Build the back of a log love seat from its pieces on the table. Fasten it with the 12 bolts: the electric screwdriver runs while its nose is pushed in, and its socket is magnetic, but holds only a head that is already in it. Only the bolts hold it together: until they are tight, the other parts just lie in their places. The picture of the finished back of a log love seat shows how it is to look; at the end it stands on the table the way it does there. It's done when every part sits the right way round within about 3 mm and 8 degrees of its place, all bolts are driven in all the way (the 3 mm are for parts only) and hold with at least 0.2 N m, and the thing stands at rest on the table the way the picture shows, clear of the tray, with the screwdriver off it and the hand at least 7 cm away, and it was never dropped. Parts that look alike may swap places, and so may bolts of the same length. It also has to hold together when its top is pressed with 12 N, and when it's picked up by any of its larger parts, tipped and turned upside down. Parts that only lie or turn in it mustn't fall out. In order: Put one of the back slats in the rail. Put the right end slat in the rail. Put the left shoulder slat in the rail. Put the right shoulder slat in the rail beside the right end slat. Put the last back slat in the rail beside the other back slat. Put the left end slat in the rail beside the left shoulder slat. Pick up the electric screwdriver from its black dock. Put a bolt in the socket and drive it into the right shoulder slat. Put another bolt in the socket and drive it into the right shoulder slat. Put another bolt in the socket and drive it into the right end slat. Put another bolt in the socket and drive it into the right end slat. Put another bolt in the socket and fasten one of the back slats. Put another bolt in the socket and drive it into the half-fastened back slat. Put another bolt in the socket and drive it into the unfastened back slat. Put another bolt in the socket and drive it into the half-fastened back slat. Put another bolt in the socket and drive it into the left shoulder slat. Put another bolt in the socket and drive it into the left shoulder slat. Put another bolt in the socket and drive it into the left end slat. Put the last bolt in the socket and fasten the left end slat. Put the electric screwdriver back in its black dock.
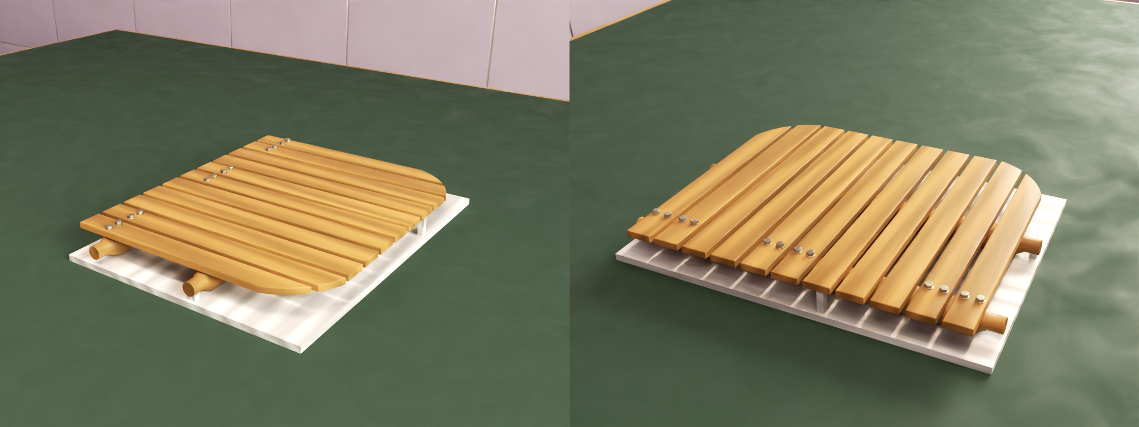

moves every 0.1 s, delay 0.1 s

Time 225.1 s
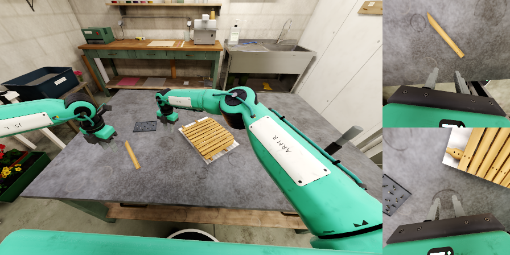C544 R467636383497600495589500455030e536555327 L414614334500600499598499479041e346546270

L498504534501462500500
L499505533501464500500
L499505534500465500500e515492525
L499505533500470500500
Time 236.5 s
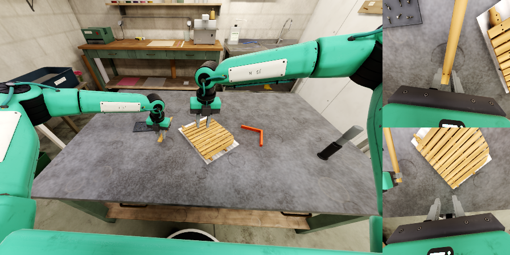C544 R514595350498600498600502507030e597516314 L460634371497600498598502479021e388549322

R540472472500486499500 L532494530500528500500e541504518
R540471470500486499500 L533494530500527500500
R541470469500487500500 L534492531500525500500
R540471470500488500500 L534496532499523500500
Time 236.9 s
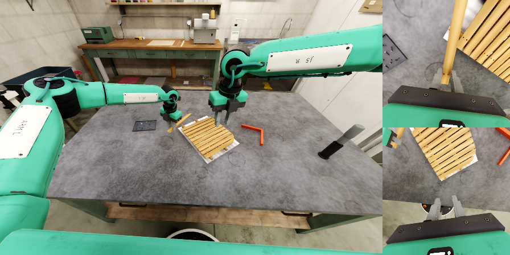C544 R530582339499600500596501528030e615511302 L473631384496600497581501441021e405549330

R538472472500490499500e534500467 L534498533499521500500
R534474475500491499500 L529506529500517500500
R530478478500493499500 L520515521501511500500
R523483482499496499500 L510520512501506500500
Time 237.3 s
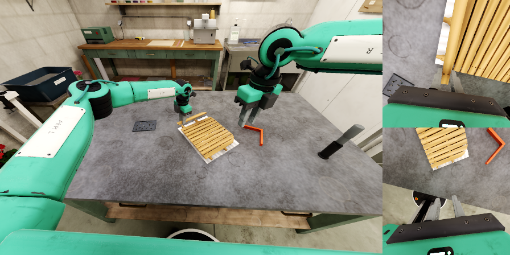C544 R546571328499600501591501542030e630512287 L487631398495600496560500420021e425555335

R515487487499498499500 L502517505
R508492493 L498511501
R503497497500499500500
R500499498
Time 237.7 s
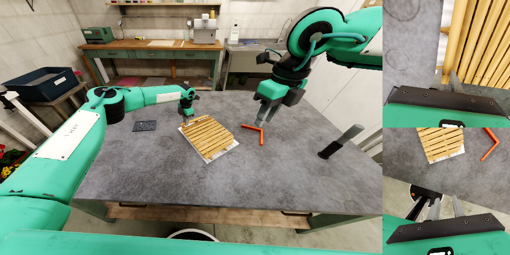C544 R554565323500600500589500546030e637513280 L489638401495600497555500417021e431560336

hold
hold
hold
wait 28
L497500499
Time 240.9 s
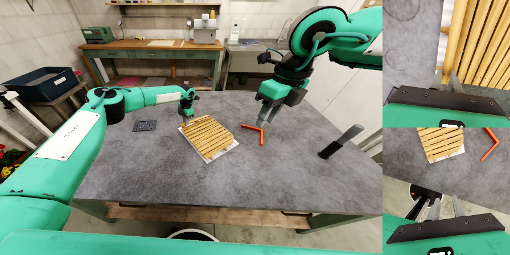C544 R554565323499600500588501547030e637513280 L489638401495600497555501417021e431560336

L495502499
L494504499500499499500
L495505499
L496505499
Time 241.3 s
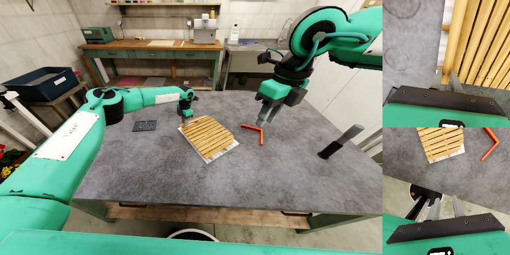C544 R554565323499600500588501547030e637514280 L488640401496600497556500417021e430561336

L498504499
L499503499
L499502499
hold
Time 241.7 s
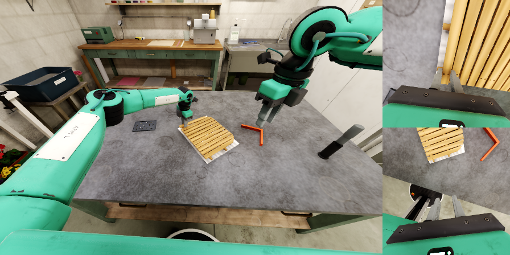C544 R554565323499600500588501547030e637514280 L487642401496600497556500417021e429562336

L498500499
hold
hold
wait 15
L499499499500500500515
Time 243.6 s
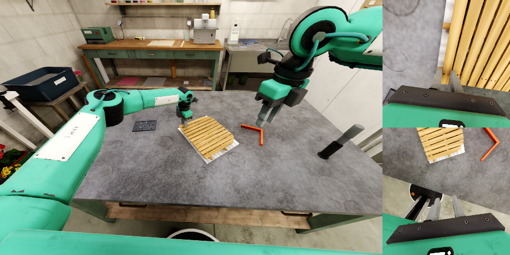C544 R554565323499600500588501547030e637513280 L487642401496600497556500417021e429562336

L499499499500500500509
hold
hold
L500497499
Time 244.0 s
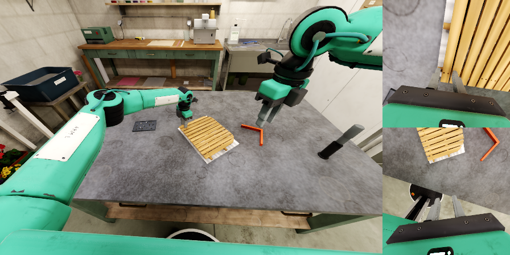C544 R554565323499600500588501547030e637514280 L487642402496600497556500417030e429562336

L502490500
L506483503
L515483509
L522487513
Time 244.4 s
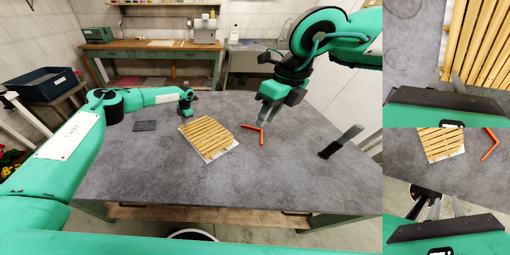C544 R554565323499600500588501547030e637514280 L488639402496600497556500417030e431561336

L520491512
L512494508
L504497503
hold
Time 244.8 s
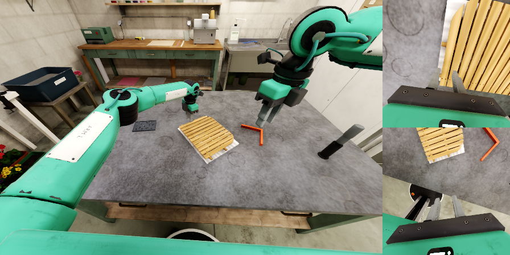C544 R554565323499600500588501547030e637513280 L496635407495600497556500417030e442561336

hold
hold
hold
hold
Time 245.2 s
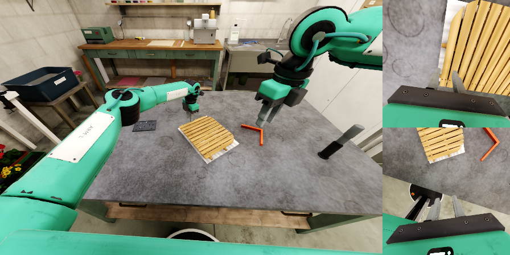C544 R554565323499600500588501547030e637513280 L496635408496600497556500417030e443562336

hold
hold
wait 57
R499499499500500500540
R505500500
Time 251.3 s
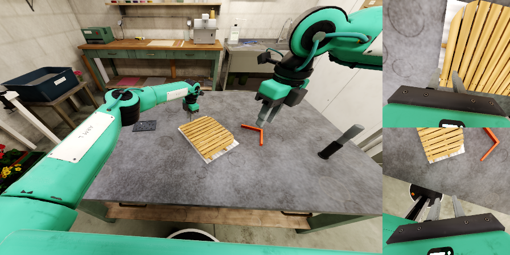C544 R554565323499600500588501547033e637513280 L496635408496600497556500417030e443562336

R514502502
R527504505e514511487
R540505508
R548506509
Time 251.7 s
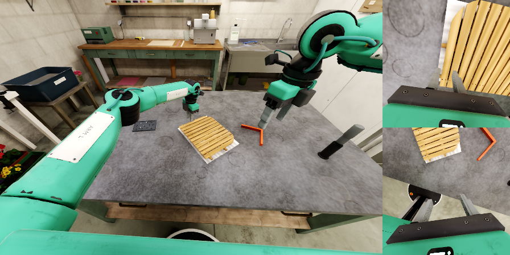C544 R563567325499600500588501547070e641516277 L496635408496600497556500417030e443562336

R550508510
R550509511
R550508511e515520480
R550508510
